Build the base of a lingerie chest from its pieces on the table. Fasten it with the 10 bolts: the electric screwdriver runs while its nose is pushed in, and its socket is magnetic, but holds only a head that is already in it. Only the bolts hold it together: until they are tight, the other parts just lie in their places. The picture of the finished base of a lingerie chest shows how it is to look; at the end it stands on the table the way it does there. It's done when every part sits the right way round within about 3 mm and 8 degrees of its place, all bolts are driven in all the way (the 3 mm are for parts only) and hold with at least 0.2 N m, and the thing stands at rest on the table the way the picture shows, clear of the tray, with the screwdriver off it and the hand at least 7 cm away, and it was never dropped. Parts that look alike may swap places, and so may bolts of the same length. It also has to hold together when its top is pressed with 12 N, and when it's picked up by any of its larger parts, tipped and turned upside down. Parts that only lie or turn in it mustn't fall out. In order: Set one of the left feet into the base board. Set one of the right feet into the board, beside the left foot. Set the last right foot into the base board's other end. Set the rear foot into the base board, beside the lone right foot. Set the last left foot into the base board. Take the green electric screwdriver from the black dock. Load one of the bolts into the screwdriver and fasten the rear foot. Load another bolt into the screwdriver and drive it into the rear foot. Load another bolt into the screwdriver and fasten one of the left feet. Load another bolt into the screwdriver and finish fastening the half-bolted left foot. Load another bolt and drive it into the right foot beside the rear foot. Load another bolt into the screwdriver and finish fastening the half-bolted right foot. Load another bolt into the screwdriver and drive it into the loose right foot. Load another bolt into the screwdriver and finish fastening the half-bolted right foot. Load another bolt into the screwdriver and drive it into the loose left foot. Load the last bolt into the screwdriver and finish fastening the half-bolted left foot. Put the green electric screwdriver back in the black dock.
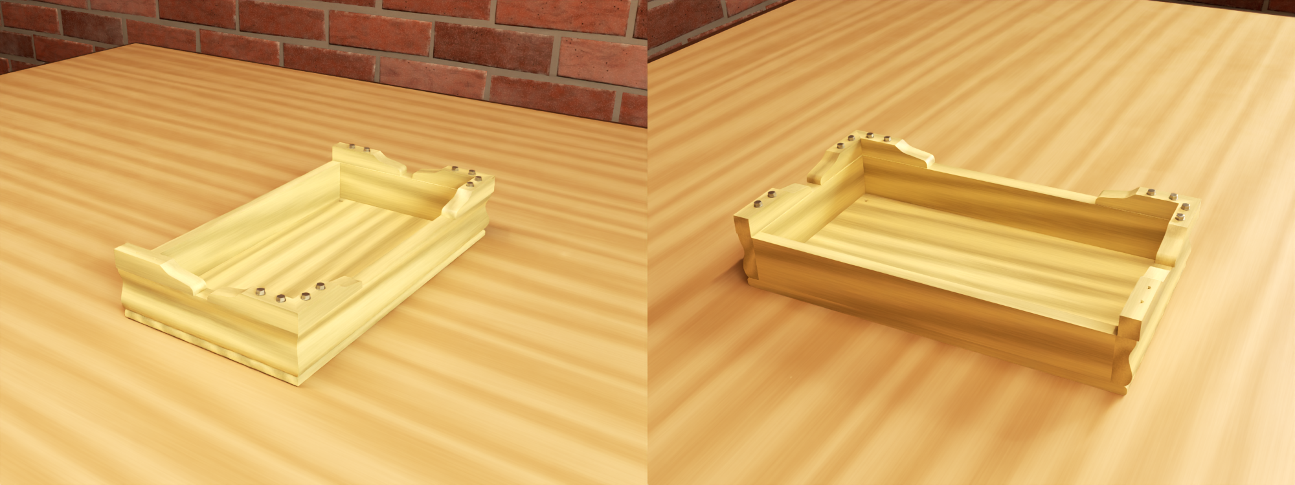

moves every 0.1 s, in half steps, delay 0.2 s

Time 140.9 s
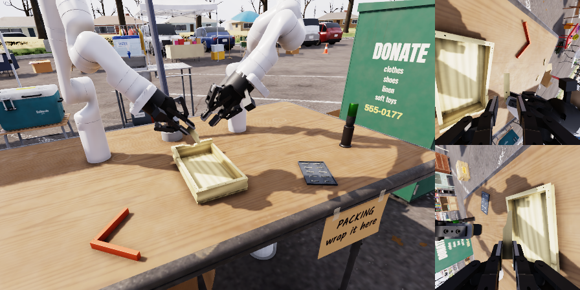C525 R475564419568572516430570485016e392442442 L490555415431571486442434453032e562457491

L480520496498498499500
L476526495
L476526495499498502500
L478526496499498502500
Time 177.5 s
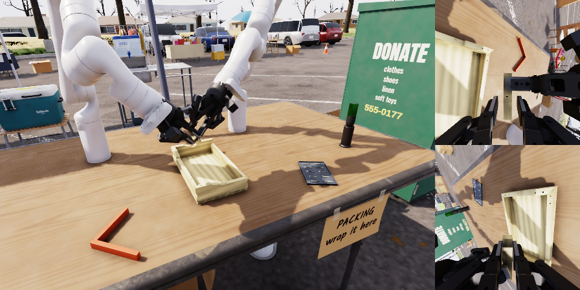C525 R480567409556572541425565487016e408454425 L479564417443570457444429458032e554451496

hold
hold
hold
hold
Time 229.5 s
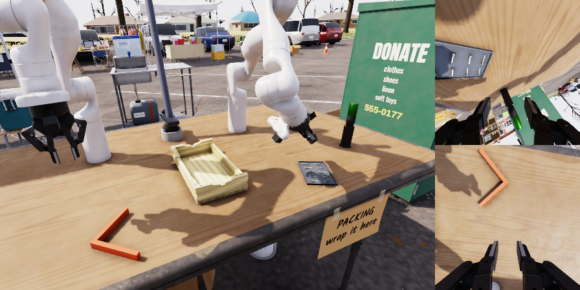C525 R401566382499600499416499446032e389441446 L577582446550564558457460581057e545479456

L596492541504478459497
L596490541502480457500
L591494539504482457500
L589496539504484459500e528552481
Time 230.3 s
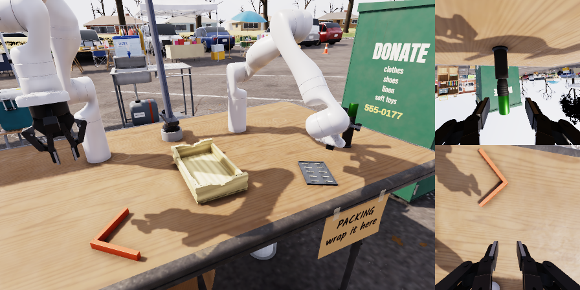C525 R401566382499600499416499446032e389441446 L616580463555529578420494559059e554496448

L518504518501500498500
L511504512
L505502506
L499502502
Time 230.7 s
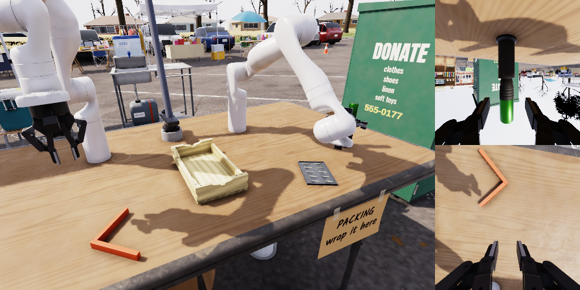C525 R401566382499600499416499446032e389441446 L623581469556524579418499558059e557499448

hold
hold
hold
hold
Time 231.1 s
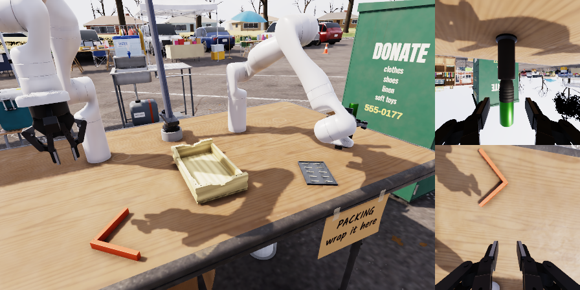C525 R401566382499600499416499446032e389441446 L623581470556524579418499558059e558499449

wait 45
L503500503
L508502509
L514504517500502500500
L517506522
L520508525
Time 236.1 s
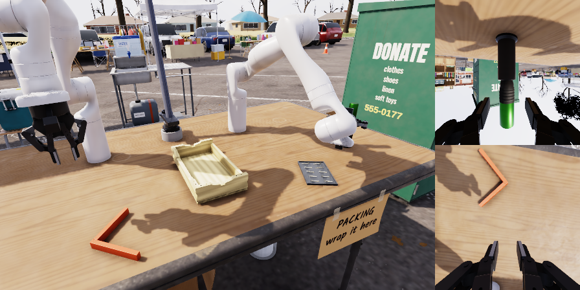C525 R401566382499600499416499446032e389441446 L624581471556524579419499558059e558499449

L521508527
L521508527
L518506524
L513504519498500499500
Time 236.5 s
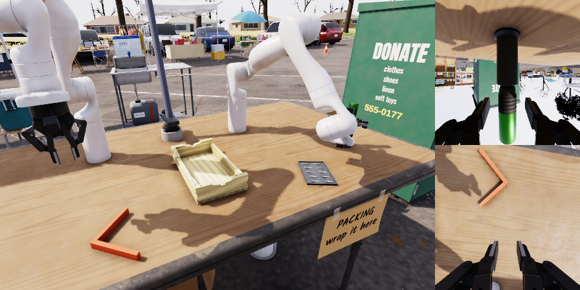C525 R401566382499600499416499446032e389441446 L629583477557524579419499559059e561498450

L509504513
L505502506
hold
L500500500500500500460
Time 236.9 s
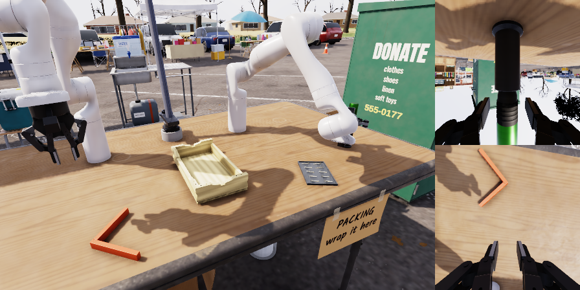C525 R401566382499600499416499446032e389441446 L631584480557525579419500559059e563498451

L500500500500500500460
L500500500500500500460
L500500500500500500460
L500500500500500500490
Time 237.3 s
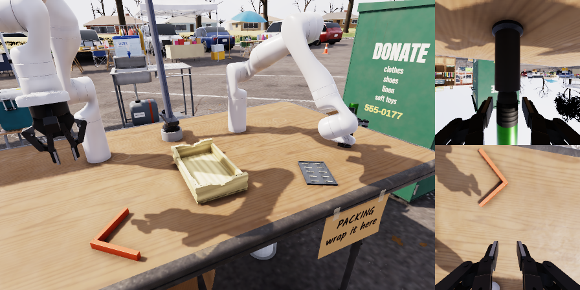C525 R401566382499600499416499446032e389441446 L631584480557525579419500559038e563498452

L500500500500500500490
L500500500500500500490
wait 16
R502498501
R511494505501496498500 L500496500
R525486514500490494503 L500490500
R541476523497484489500 L500476500
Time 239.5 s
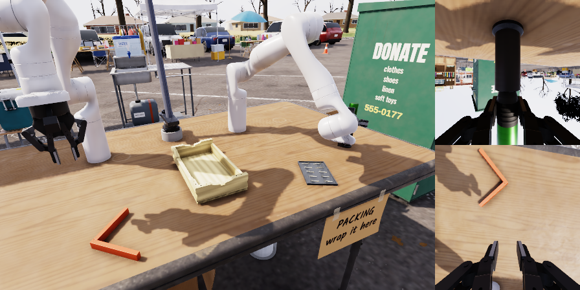C525 R401566382499600499416499446032e389441446 L631584480557525579419500559033e563498451

R557466532496478484507 L501462498
R574456539495474480500 L501446498
R583450545494470477508 L500434500
R588448549492468477500 L500422500
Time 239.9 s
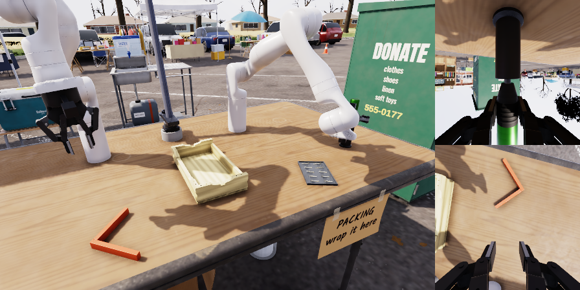C525 R411560387509600497424505435039e384439451 L631579480557525578419500559033e562495453

R588450549490468476505 L498420499
R588452547490468476500 L489430495496498499500
R590450547488468476504 L476444491490494497500
R590448547486470475500 L459462482482492497500e484460527
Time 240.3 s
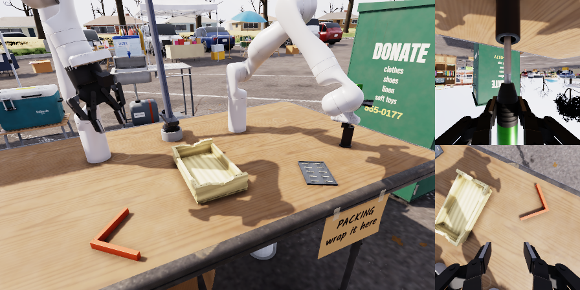C525 R429550398526596495442512419053e375437461 L631563480557525578419500559033e559484458

R588448549486470475500 L447478476474488496500
R586448548484470477500 L436492471470486495500
R586450546482472476500 L428500468468482495500
R585454544482474478500 L425502465468480497500
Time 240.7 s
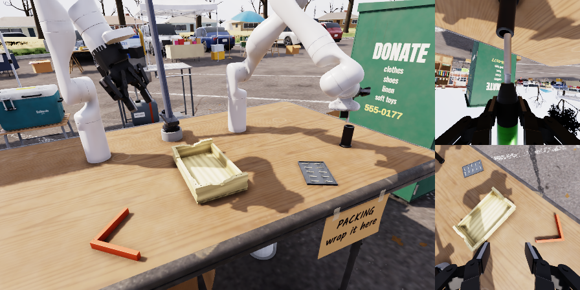C525 R448539408543590494464511407058e368436468 L622556476552536577415511552033e555474464

R582466541483476480500 L424502467468478497500
R575484528486482483500 L423502465470476497500
R566506517491488487500 L423502465470476497500
R554526508494492492500 L425502465471474498500
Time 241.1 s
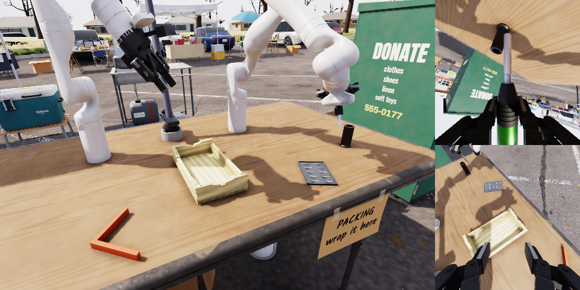C525 R466530417557582493483503401058e364436471 L606557469543552574410525535033e549468467

R540536499 L425504465471474500500
R526532495 L426504468473472500500
R516522496 L426500468475472501500
R507512498 L425502465477470501500
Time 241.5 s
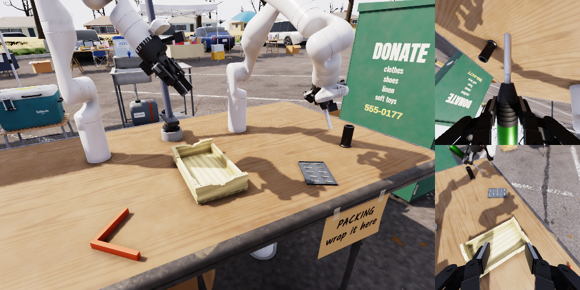C525 R476535419561579493488500401058e370436467 L590558461531566568406531512033e545464470

L423502465477468501500
L423500465477468501500
L425500465479468502500
L425502465480466505500
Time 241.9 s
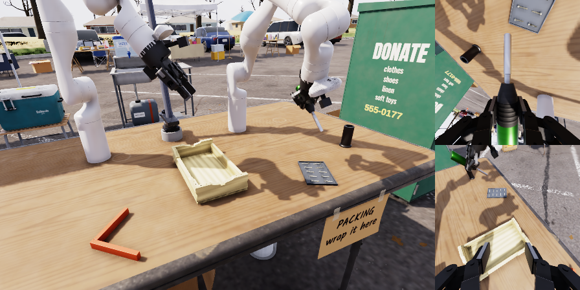C525 R478537419561579493488500401058e373436465 L573558453517578561406531486033e541461472

R500500500 L425502465482464505500
L425500463484464506500
L423500463484464506500
L423500465485464508500
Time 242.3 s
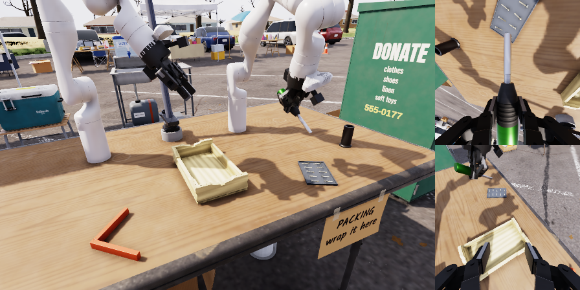C525 R478538419561579493488500401058e373436465 L557558446501586551412526459033e538459474

L423500465487464509500
L424502467489464509500
L422502467490464512500
L425502465490464512500
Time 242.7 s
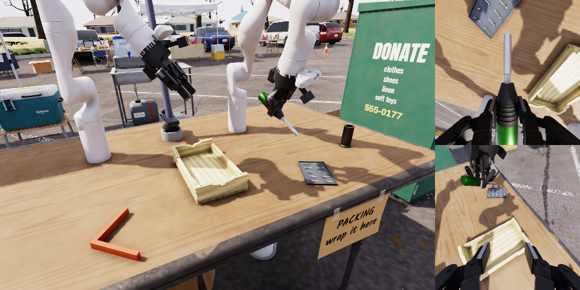C525 R478538419561579493488500401058e373436465 L541558438485590541425517436033e536457476

L423500465492464512500
L423500465494462513500
L423500465496462513500
L425500465497464516500
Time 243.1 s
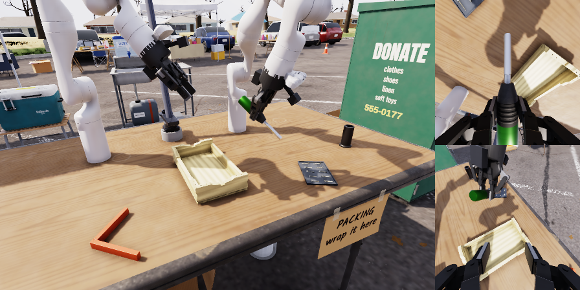C525 R478538419561579493488500401058e373436465 L525558430469590530443507418033e534456478

L425500465497466516500
L425498465499464516500
L427498466501466519500
L434498470501470517500
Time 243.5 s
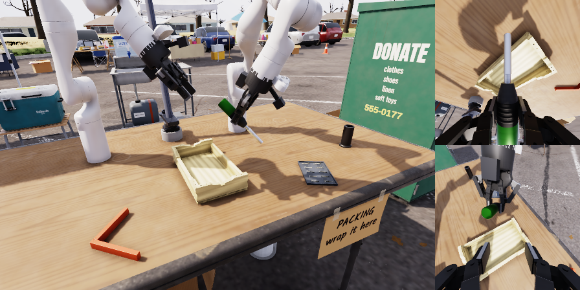C525 R478538419561579493488500401058e373436465 L509558423453587518466501406033e533455478

L445500475502474515500
L459500482501482511500
L477502487502488507500
L489502495501494504500
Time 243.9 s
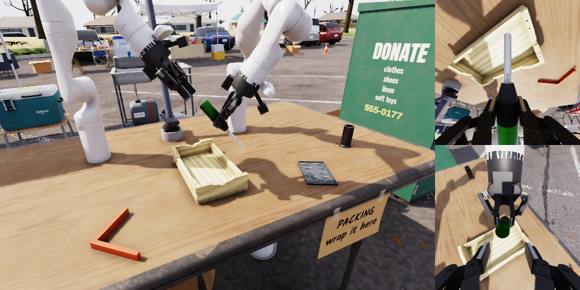C525 R478538419561579493488500401058e373436465 L496558417441580508486500401033e532455478

hold
hold
hold
hold
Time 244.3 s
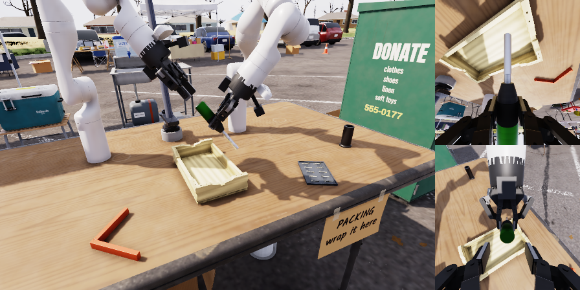C525 R478538419561579493488500401058e373436465 L494559416439579506490500401033e532455478

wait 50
R504504499
R510510501
R516522501
R523528499
R526530497502498501500
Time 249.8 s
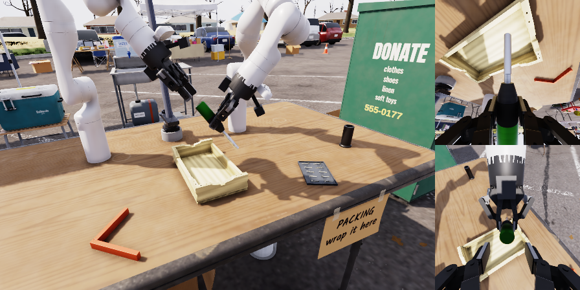C525 R479538419561579493488500401058e374436464 L494559416439579506490500401033e532455478

R526528497
R522528496
R521528498
R521526498
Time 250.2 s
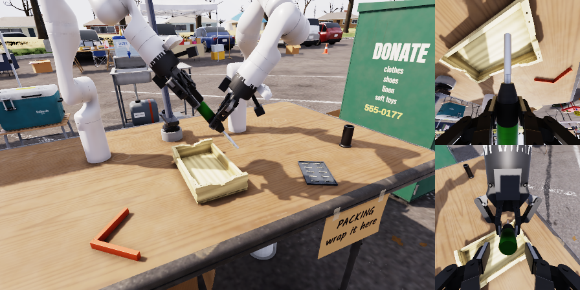C525 R484544418561579494489501401058e381437460 L494559416439579506490500401033e532455478

R520524497e530506490
R515520498
R510514501
hold
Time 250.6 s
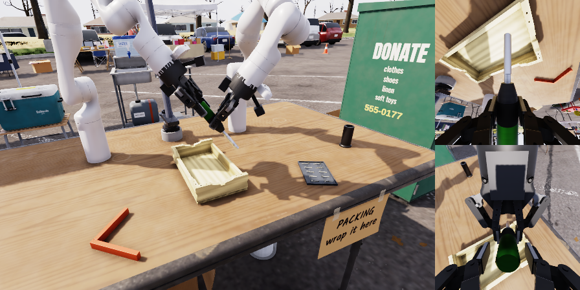C525 R488550418561579494489501401058e387438457 L494559416439579506490500401033e532455478

hold
hold
R500500500500500500460
R501500498500500500460
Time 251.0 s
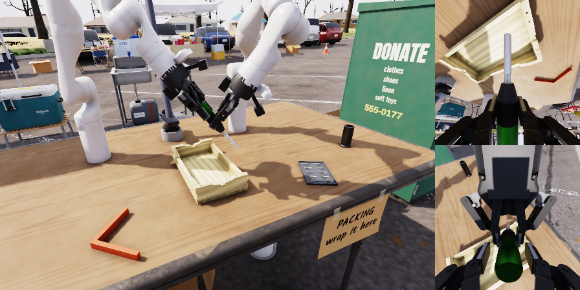C525 R490552418561579494489501401058e389439456 L494559416439579506490500401033e532455478

R500500500500500500460
R500500500500502500461
R501500502
R502500501500500500500
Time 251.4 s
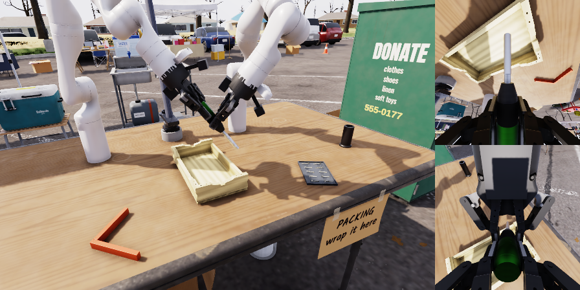C525 R489552418561579494489501401033e389439456 L494559416439579507489500401033e532455478

hold
hold
hold
hold
hold
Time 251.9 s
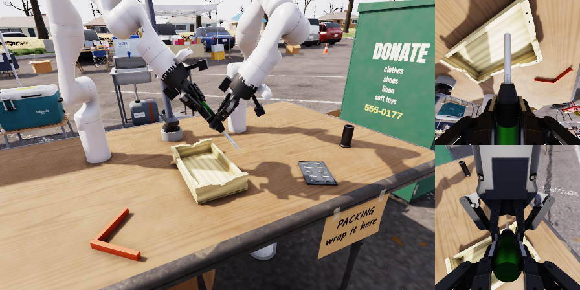C525 R490552418561579494489501401033e389439456 L494559416439579507489500401033e532455478

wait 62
L500498500500500500525
hold
L498500499
hold
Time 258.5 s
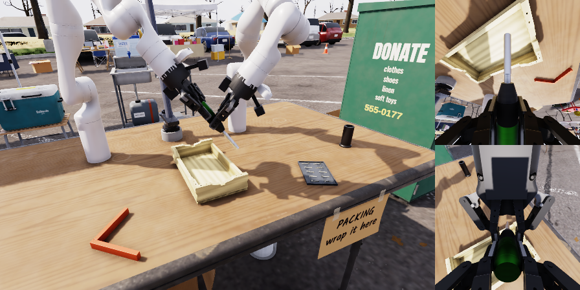C525 R490552418561579494489501401033e389439456 L494558416439579506489500401041e532455478

hold
R498498499 L504496499
L509490498
R496502501 L515482498
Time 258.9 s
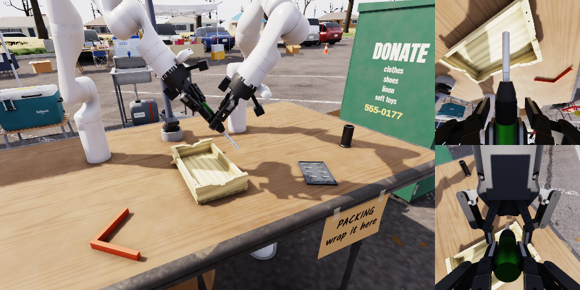C525 R490552418561579494489501401033e390439456 L494558416439579507489500401058e532455478

R494504498 L523472499
R492508500 L532462497
R491510502 L539458495498502499500
R500504508502500501500 L538466497494510500500
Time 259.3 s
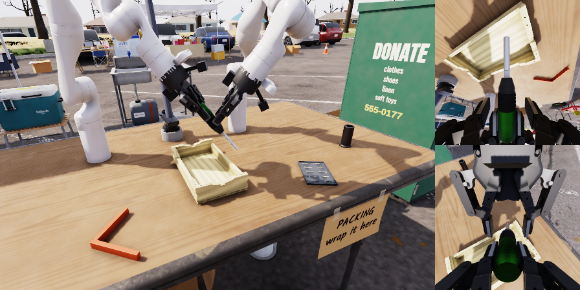C525 R489553418561579494489501401033e389439456 L498554416439579506489500401058e533454479

R511490514505500504500 L542482498488516499500
R524474518508498509500 L540498499483524495500
R532466520510500509500e523502521 L534510499481528494500
R537462521510500509500 L531518501480530496496
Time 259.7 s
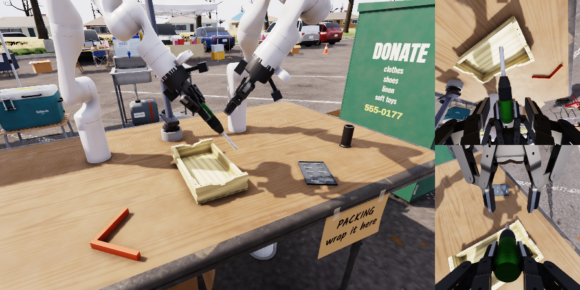C525 R489553420559581496489503401033e390439456 L507548415441580506481494402058e536454481

R544456528511498512500e537506523 L533526501478532496500e529504502
R552446530513498514500 L537528503475536493500e545504511
R556440535513500514500 L539528503473540492494e554506514
R561440535514500515500e552518492 L541528502473542492500
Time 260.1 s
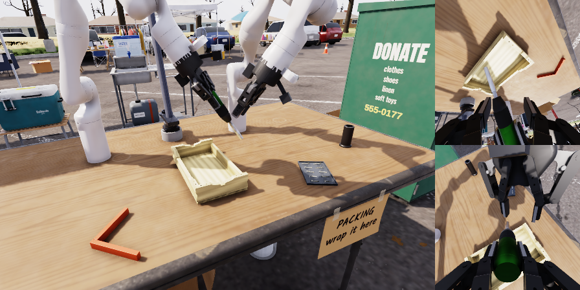C525 R498545425552585503489510401033e396440460 L513552415445584506459480411054e540455481

R562440537514500515500 L543530502473544492493
R557444533514500515500 L543534502473546492500
R548452529511498512500 L545536503474548490494
R536466519508498507500 L545534503474550490500
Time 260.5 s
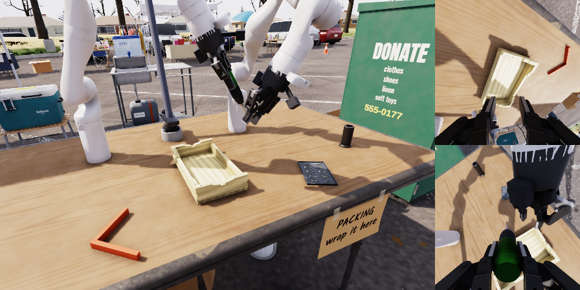C525 R509532433541590511486518403033e407444460 L522558416452588505432467434041e548456483

R523478513507500504500 L545532503474550490493
R511490505 L545534503476550491500
L545534503478550489493
L547532503478552489500
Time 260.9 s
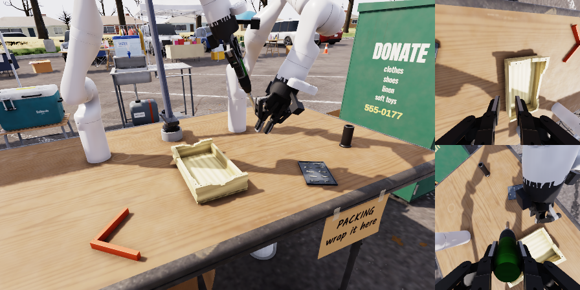C525 R516526437536592516485523404033e417448459 L531565417460592504412463470027e553457483

L548530501478552489495e528510504
L547532503480552490500
L544534505482552491497
L545534503484554489500
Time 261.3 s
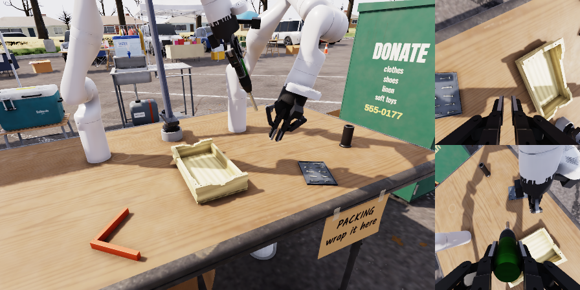C525 R516526437536592516486523404033e417448458 L541572418469595503406469511013e558459484

L546534501484554489500
L545534503484554489500
L547534503486552490500
L545532503489554488500
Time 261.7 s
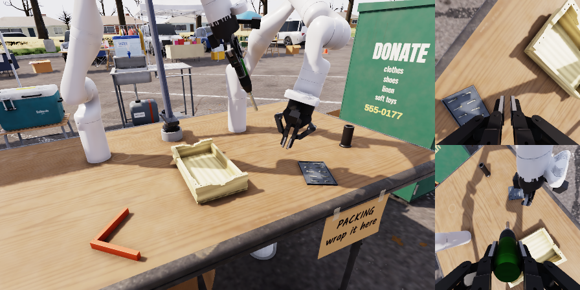C525 R516526437536592516486523404033e417448458 L551580419477597502416479551009e563462484

L546534501489554488500
L545536503489554488500
L547534503491554489500
L545532503493556488500
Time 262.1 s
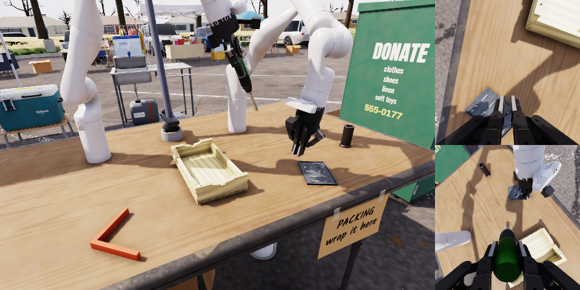C525 R516526437536592516486523404033e417448458 L561587420486599501442491581009e568465484

L545534503495554488500
L543532502495552488500
L539534503497546491500
L529534502498536493500
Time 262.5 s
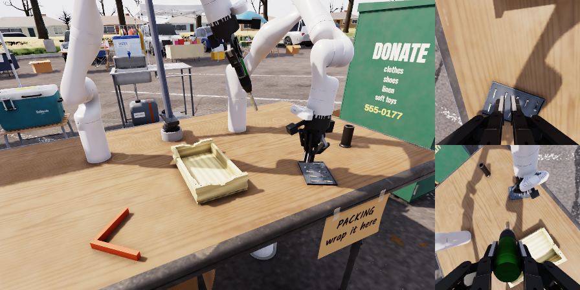C525 R516526437536592516486523404033e417448458 L571594421494600501479498598009e573468483

L520534502498524493500
L512530501499512496500
L504524499
L500518500500502500500
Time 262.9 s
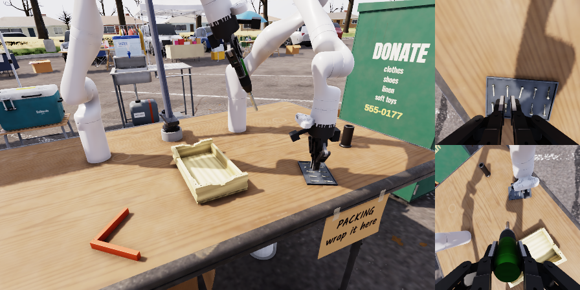C525 R516526437536592516486523404033e417448458 L577602421500600500502500600009e577472482

L500510500
hold
L500502500
hold
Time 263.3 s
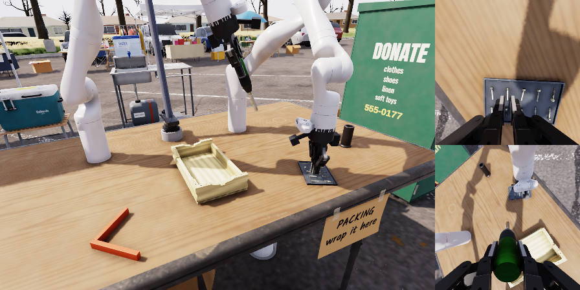C525 R516526437536592516486523404033e417448458 L577605421500600500504500600009e578474481

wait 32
L500504500
L500508500501498498500
L499514502
L498514501
L499514502
